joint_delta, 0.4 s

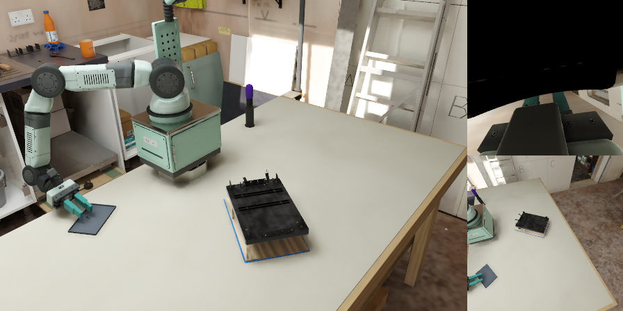R joints 125 79 9 89 42 73 16, -20 -413 33, 93 15 -34, -16 99 0, 28. Camera 1074 -875 838, -59 64 -50, 75 66 -3

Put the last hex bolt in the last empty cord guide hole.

R505503501505508492496484
